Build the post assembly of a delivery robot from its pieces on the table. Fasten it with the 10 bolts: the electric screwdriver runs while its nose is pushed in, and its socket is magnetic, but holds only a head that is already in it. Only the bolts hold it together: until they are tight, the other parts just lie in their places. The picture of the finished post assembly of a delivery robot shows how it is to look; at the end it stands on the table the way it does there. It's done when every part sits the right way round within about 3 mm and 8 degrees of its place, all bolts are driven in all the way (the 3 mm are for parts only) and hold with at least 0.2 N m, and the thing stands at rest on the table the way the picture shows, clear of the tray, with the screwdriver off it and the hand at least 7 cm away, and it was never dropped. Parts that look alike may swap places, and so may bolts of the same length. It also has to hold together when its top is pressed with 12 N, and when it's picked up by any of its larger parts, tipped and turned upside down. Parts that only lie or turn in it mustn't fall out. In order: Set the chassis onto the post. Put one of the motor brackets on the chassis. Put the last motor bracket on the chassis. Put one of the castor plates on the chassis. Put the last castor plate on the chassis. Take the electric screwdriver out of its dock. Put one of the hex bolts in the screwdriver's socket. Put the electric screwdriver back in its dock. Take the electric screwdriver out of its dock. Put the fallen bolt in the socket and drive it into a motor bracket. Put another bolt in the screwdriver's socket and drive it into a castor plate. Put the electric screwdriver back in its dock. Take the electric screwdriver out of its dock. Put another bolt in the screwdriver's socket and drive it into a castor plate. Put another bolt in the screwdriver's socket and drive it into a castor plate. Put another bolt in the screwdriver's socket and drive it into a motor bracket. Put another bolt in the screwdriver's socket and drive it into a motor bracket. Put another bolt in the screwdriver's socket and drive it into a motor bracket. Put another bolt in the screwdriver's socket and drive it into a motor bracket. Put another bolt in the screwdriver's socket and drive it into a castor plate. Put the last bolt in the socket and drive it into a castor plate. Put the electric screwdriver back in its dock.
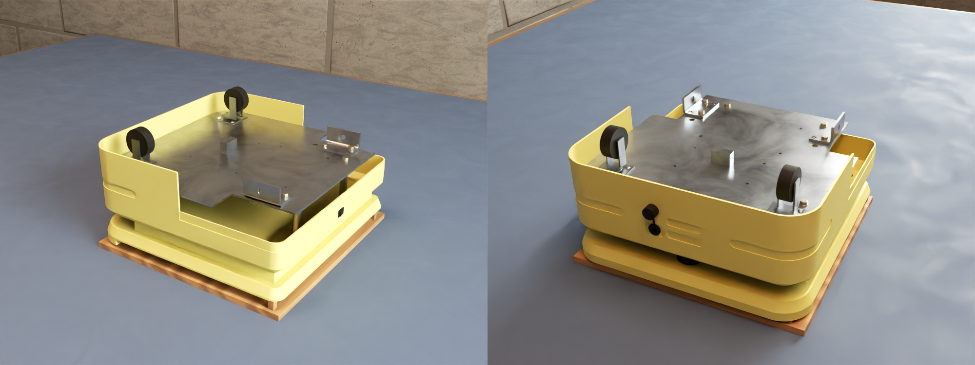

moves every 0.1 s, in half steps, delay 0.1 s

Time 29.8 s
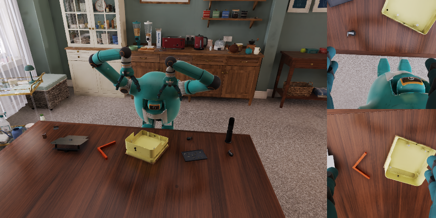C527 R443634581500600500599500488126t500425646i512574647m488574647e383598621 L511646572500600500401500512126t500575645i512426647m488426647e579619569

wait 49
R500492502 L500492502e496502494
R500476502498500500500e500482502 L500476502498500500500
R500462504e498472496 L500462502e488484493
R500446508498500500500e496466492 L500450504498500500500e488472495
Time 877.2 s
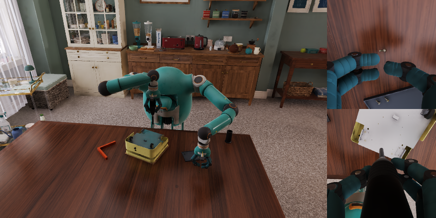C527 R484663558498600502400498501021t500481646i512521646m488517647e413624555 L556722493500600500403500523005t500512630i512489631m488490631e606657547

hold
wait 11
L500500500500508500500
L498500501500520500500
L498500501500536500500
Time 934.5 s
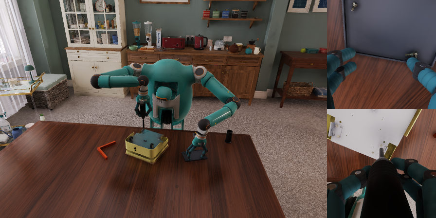C527 R468673564498600501400498502021t500481646i512521646m488517647e396621577 L552724518486599496596515526076t500547645i512454647m488454646e616655569

L494508510
L493506508
R500496500498500501500 L493500508
L492500511
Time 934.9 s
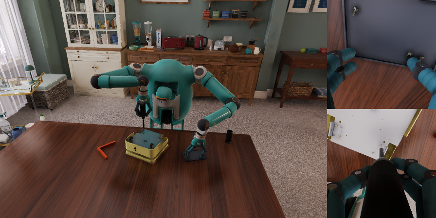C527 R468673564498600501400498502021t500481646i512521646m488517647e396621576 L551725519486599496596515526076t500547645i512454647m488454646e616656569

L490500512
L491500509
L491500509
L491500509
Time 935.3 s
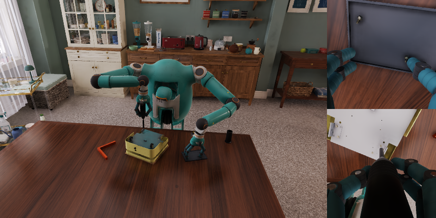C527 R468673564497600501400497502021t500481646i512521646m488517647e396621576 L549725522485599496595515526076t500547645i512454647m488454646e616657569

L491492509
L494476505
L502462504501500497500
L515460508501500493500
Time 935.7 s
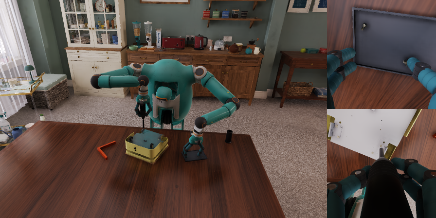C527 R468673564497600501400497502021t500481646i512521646m488517647e396621576 L548723524485599496595515526076t500547645i512454647m488454646e617656569

L528466510503500487500
L539476514505500484500
L539484514505500484500
L531492511504500487500
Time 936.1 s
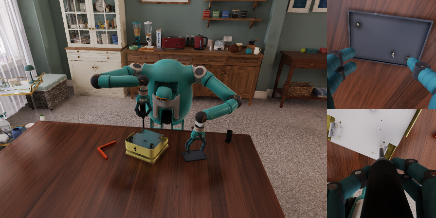C527 R468673564497600501400497502021t500481646i512521646m488517647e396620576 L553716526494600498596506526076t500547645i512454647m488454646e619651569

L519496506503500492500
hold
L502498499
hold
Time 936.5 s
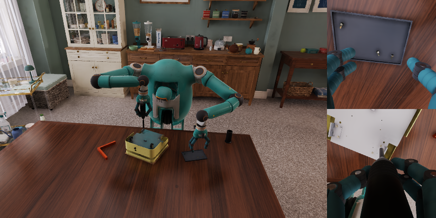C527 R468673564497600501400497502021t500481646i512521646m488517647e396621576 L558714527500600500597500526076t500547645i512454647m488454646e620649569

L500500500
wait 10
L498500501500496500500t500494494i500508492m500508492
L497502499500488500500t500489489i500512486m500512486
L495506498500476500500t500487486i500512486m500512486
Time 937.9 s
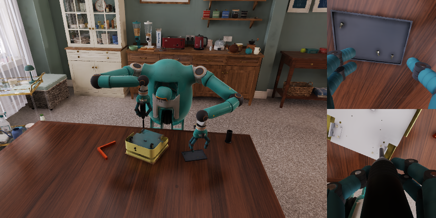C527 R468673564497600501400497502021t500481646i512521646m488517647e396620576 L558714527500600500596500527071t500545644i512457645m488457645e620649569

L492508497502460499500t500489489i500511491m500511491
L492510497503450501500t500493494i500510496m500511496
L495512498501444502500i500510499m500510499
L498512496500444500500t500497500i500512500m500512500e496510500
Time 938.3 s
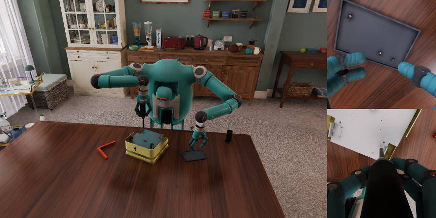C527 R468673564497600501400497502021t500481646i512521646m488517647e396620576 L556716527500600501585499552040t500530630i512473631m488473631e618652568

R501498502 L500510496500444500500t500495500i500512500m500512500
L504510494500444500500t500490501i500510500m500510500
R500498500 L507510492499444498500t500488500i500505500m500505500
L510510493499444498500t500490500i500503500m500503500
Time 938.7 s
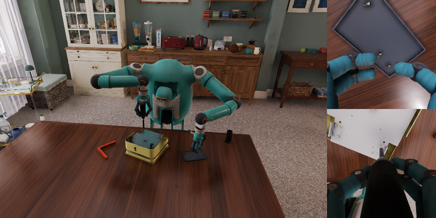C527 R468673564497600501400497502021t500481646i512521646m488517647e396621576 L556718526500600501555499583021t500524630i512486631m488486631e617654569

L510508493500446500500t500500499
L510504493500454500500t500502499i500504499m500503499
L506504495499466498500t500501499m500503499
L504502498499480498500t500498499
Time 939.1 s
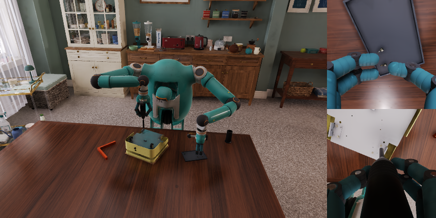C527 R468673564497600501400497502021t500481646i512521646m488517647e396621576 L559720524500600501518499598011t500518629i512489631m488489631e617657570

Li500501499
hold
L500500500t500499500
Lt500499500
Lt500499500
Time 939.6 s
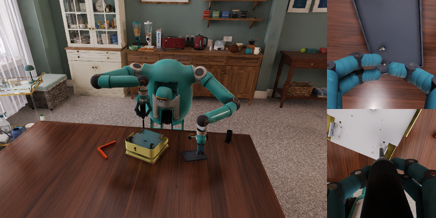C527 R468673564497600501400497502021t500481646i512521646m488517647e396621576 L559720524501600501509499600007t500516628i512492629m488492630e617657570

hold
hold
Lt500499500
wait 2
Lt500497501i500498501m500498501
hold
L500502500497500499500i500498501
L500510500491502496500
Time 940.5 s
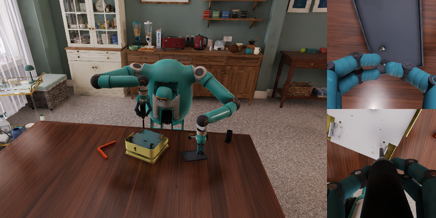C527 R468673564497600501400497502021t500481646i512521646m488517647e396621576 L559720524501600500510500600005t500512629i512491630m488490631e617657570

L501520502484504490500
L500532500483504489500
L500540500486504491500
L500534500491502496500
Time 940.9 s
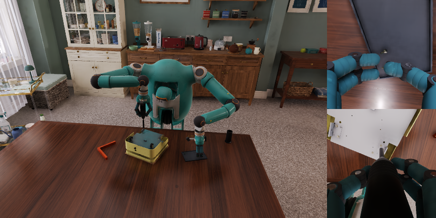C527 R468673564497600501400497502021t500481646i512521646m488517647e396621576 L559726524507599490513509599005t500512629i512490630m488490631e617659571

L500522500
L500512500
L503508501
hold
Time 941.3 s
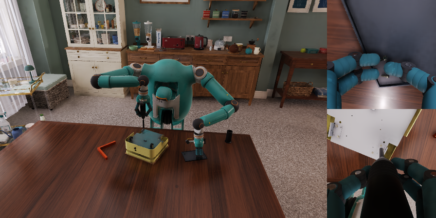C527 R468673564497600501400497502021t500481646i512521646m488517647e396621576 L559730523508599487513512598005t500512629i512490630m488490631e616662572

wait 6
L498500501
L498502501
hold
L500502500
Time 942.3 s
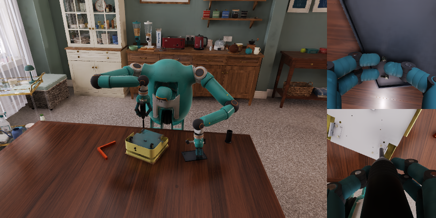C527 R468673564497600501400497502021t500481646i512521646m488517647e396621576 L559731524508599487513512598005t500512629i512490630m488490631e616662572

hold
L500502500
hold
L500502500t500496500i500504500m500504500
Lt500495500i500505500m500505500
Lm500505499
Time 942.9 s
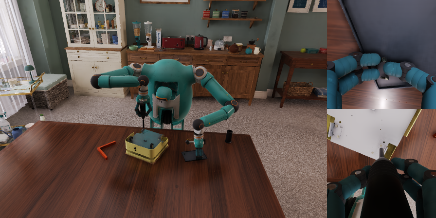C527 R468673564497600501400497502021t500481646i512521646m488517647e396621576 L559731524508599487513512598001t500510629i512492630m488492631e616662572

Li500501500m500501499
Lt500499499i500501499m500502499
Lt500499499i500502499
hold
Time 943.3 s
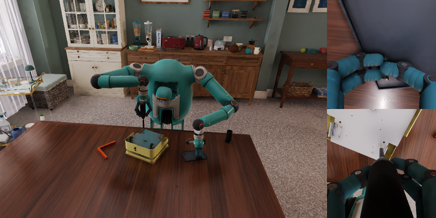C527 R468673564497600501400497502021t500481646i512521646m488517647e396621576 L559731524508599487513512598000t500507629i512494630m488495630e616663572

L502502499i500501500
Lm500501500
hold
hold
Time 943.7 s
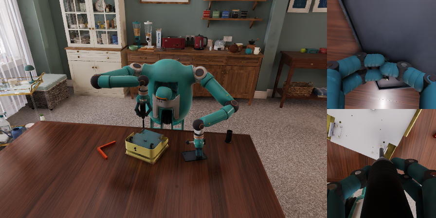C527 R468673564497600501400497502021t500481646i512521646m488517647e396621576 L559731523508599487513512598000t500506628i512496629m488496630e616663572

hold
Lt500499500
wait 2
Li500501500
hold
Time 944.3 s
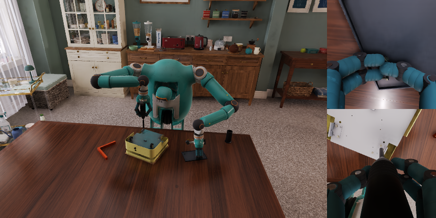C527 R468673564497600501400497502021t500481646i512521646m488517647e396621576 L559731523508599487513512598000t500506628i512496629m488496630e616663572

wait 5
L500500500t500499499m500502499
L499498498
L499492498
L497484499i500501500
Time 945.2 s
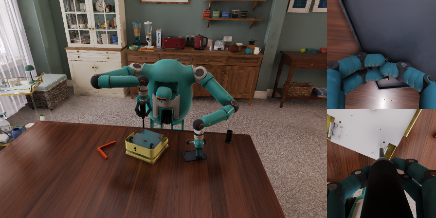C527 R468673564497600501400497502021t500481646i512521646m488517647e396621576 L559731523509599487513512598000t500506628i512496629m488496630e616662572

L498474501
L500468500
L502472499
L500482500
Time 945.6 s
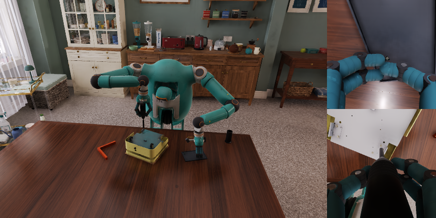C527 R468673564497600501400497502021t500481646i512521646m488517647e396621576 L559726523508599487513512598000t500506628i512496630m488496630e617660572

L500490500
hold
hold
hold
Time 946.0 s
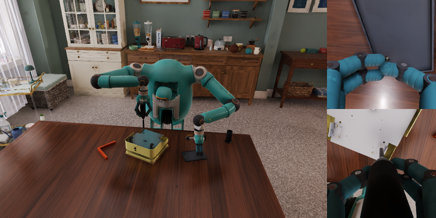C527 R468673564497600501400497502021t500481646i512521646m488517647e396621576 L559723523508599487513512598000t500506628i512496630m488496630e617659571

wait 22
L501500502
L499500507505500502500
L496502513510500506500
L492504524514500511500
L492508529519500511500
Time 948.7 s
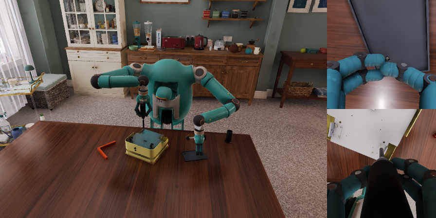C527 R468673564497600501400497502021t500481646i512521646m488517647e396621576 L559724525506599490513509599000t500506628i512496630m488496630e617659572

L495520521513500507500
L497528513506500504500
L499526507
L500518500
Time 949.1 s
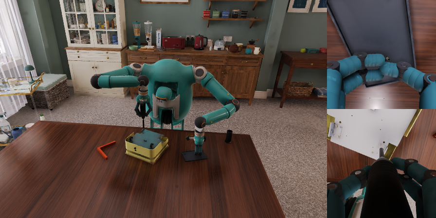C527 R468673564497600501400497502021t500481646i512521646m488517647e396621576 L557728530501600500513500599000t500506628i512496630m488496630e617662573

L500512500
L500506500
hold
hold
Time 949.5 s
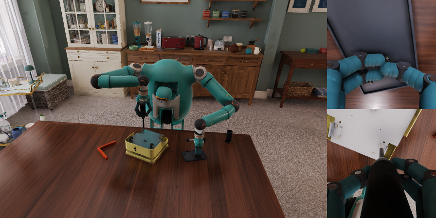C527 R468673564497600501400497502021t500481646i512521646m488517647e396621576 L557730530501600500513500599000t500506628i512496630m488496630e617663574

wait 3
Lt500500499i500499500m500499500
Lt500504501i500495501m500495501
Lt500507501i500492501m500492501
Lt500507502i500492501m500492501
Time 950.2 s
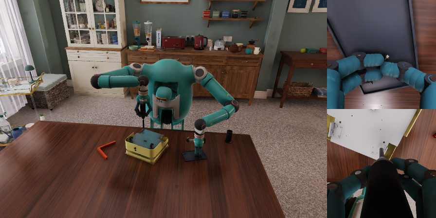C527 R468673564497600501400497502021t500481646i512521646m488517647e396621576 L557731530501600500513500599000t500508628i512493630m488494630e617663574

hold
Lt500502500
hold
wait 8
Rm500481492 L500494500t500498499i500501499m500502499
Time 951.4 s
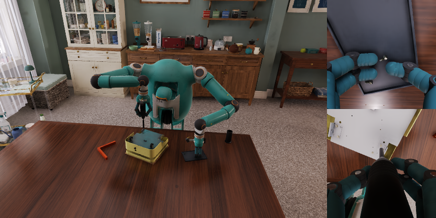C527 R468673564497600501400497502021t500481646i512521646m488517647e396621576 L557731530501600500513500599010t500514629i512487631m488487631e617663574

L498486501t500495498i500504498m500504498
L500474500t500492496i500506497m500506497
L500460500t500491495i500507496m500507496
L502458499t500494497i500505498
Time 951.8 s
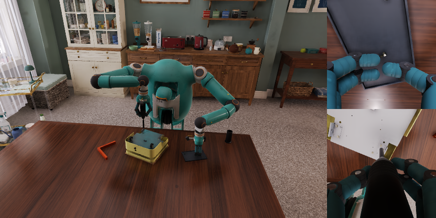C527 R468673564497600501400497502021t500481646i512521646m488517647e396621576 L557726530501600500513500599000t500508626i512491628m488492629e617662573

L500468500t500505504i500497503m500497503
L500482500
Lm500496503
hold
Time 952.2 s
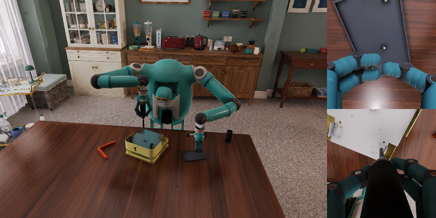C527 R468673564497600501400497502021t500481646i512521646m488517647e396621576 L557720530501600500513500599002t500510629i512490630m488491630e618659572

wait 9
L501502502
L501508502500496500500
L501518502501490502500
L499532503501488502500
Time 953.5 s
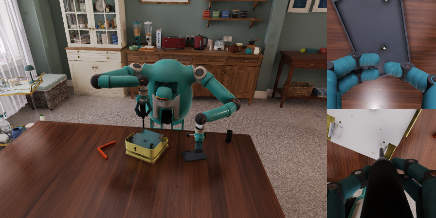C527 R468673564497600501400497502021t500481646i512521646m488517647e396621576 L557722530500600500509500600004t500511629i512489631m488490631e618660573

L499540503500490500500
L500534500
L500524500
L501516502
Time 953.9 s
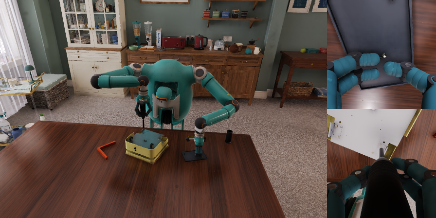C527 R468673564497600501400497502021t500481646i512521646m488517647e396621576 L557730530500600501505499600004t500511629i512489631m488490631e617663574

L500510500
hold
L500500500
hold
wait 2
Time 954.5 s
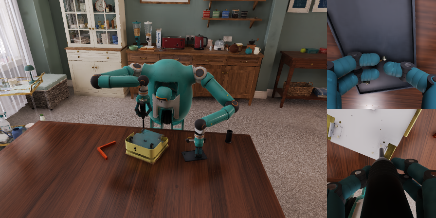C527 R468673564497600501400497502021t500481646i512521646m488517647e396621576 L557731530500600500505500600004t500511629i512489631m488490631e617664574

hold
hold
L500502500
hold
hold
L500502500
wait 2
L500502500
Lt500495500i500504500m500504500
Li500505500m500505500
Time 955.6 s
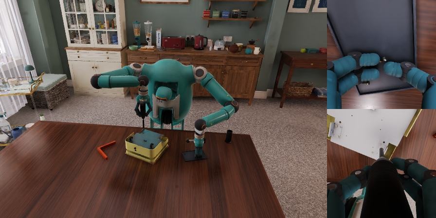C527 R468673564497600501400497502021t500481646i512521646m488517647e396621576 L557731530500600500505500600004t500511629i512490631m488490631e617664574

Lt500495500i500505500m500505500
Lt500500499i500501500m500501500
Lt500498499i500501499m500502499
Li500501499
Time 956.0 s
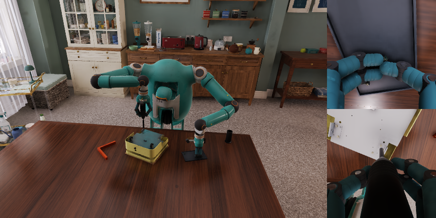C527 R468673564497600501400497502021t500481646i512521646m488517647e396621576 L557731530500600500505500600000t500506629i512494630m488495630e617664574

hold
hold
Li500501500
hold
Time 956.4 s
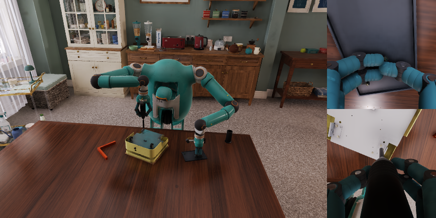C527 R468673564497600501400497502021t500481646i512521646m488517647e396621576 L557731530500600500505500600000t500505629i512495630m488495630e617664574

hold
hold
hold
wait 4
Lt500498499i500501500e491534518
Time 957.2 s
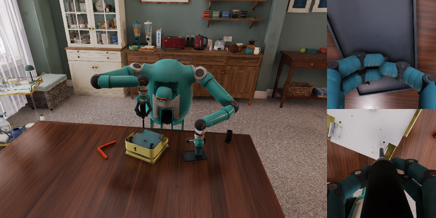C527 R468673564497600501400497502021t500481646i512521646m488517647e396621576 L557731530500600500505500600000t500505629i512495630m488495630e617664574

L500498500
L501498502m500502499
L502490499
L500484500i500502499
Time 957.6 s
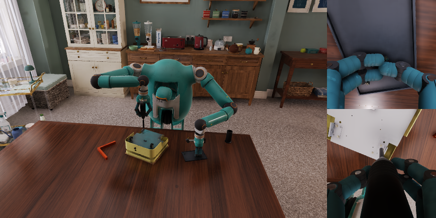C527 R468673564497600501400497502021t500481646i512521646m488517647e396621576 L557731530500600501505499600000t500505629i512495630m488495630e616668577

L500476500
L500470500
L500474500
L500482500
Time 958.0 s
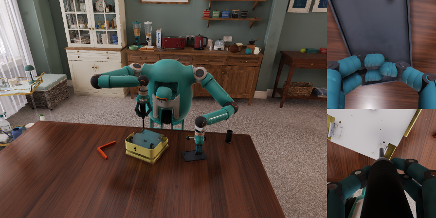C527 R468673564497600501400497502021t500481646i512521646m488517647e396621576 L557725530500600500505500600000t500505629i512495630m488496630e617666576

L500490500
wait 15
Ri500471485
hold
hold
hold
hold
hold
hold
hold
hold
hold
hold
hold
hold
L500498500
R506498499 L500488500
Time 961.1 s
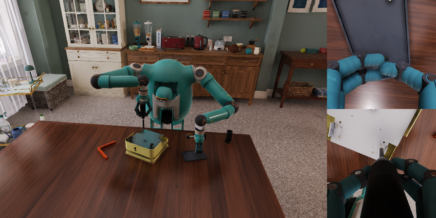C527 R468673564497600501400497502021t500481646i512521646m488517647e396621576 L557724530500600500505500600000t500505629i512495630m488496630e617665575

R516496496 L497474499
R530494493 L487458497496496506500
R541494492 L475448495492490515500
R552494496 L452458493488480529500
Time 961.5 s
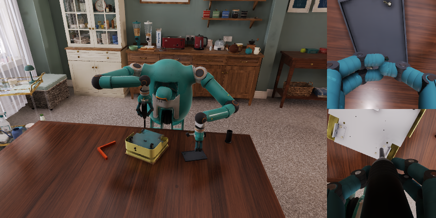C527 R471673563497600501400497502021t500481646i512521646m488517647e399621573 L556718530498600499504501600000t500505629i512495630m488496630e617664575

R561494500 L429474494485472541500
R564494501 L421480500487470549500
R562494502 L426480509492470551500
R562492502 L435486518498472553500
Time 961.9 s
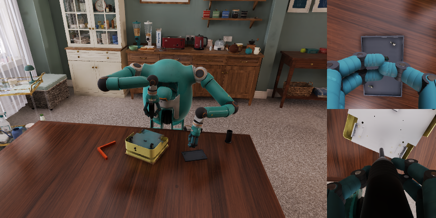C527 R484672563497600501400497502021t500481646i512521646m488517647e411621566 L542711529472595487484509598000t500505629i512495630m488496630e618669579

R563492499 L446496526503474555500
R563494499 L456502536509474556500t500498498m500502499
R562494502 L466504542513476556500t500497498i500502499m500503499
R561494500 L476504546517480554500
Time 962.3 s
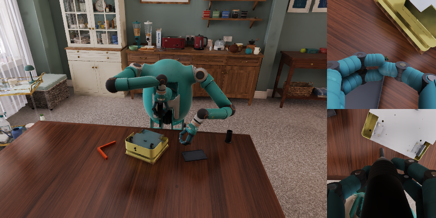C527 R498671563497600501400497502021t500481646i512521646m488517647e425620560 L528709534440577480462495592000t500505628i512496630m488496630e618681594

R562494498 L486506548520482553500t500496498i500503499
R563494499 L494508550523484553500i500503498m500503498
R563492499 L504510552527484553500t500495497i500504498m500504498
R564492501 L514516554529486552500
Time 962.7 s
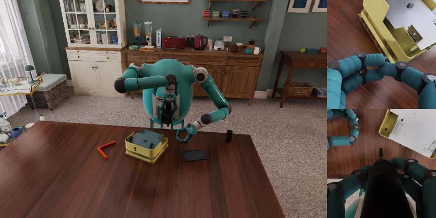C527 R512670563497600501400497502021t500481646i512521646m488517647e439619557 L524709545416551479457464583000t500504628i512496630m488496630e619689615

R564492501 L522518552531488552500t500495497
R558496499 L530510550531488552500i500505498m500504498
R549500500 L532498549530490550500
R531508500 L516488537525494541500
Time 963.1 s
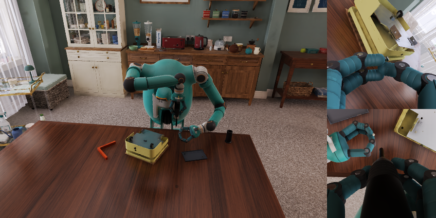C527 R525669563497600501400497502021t500481646i512521646m488517647e453618556 L528711556405520478470432567000t500504628i512496630m488497630e615693637

R516514501 L498482521520496530500
R504518500 L486486507510498515500
R500518500502500499500 L484492499503500505500
R500516500 L490496498
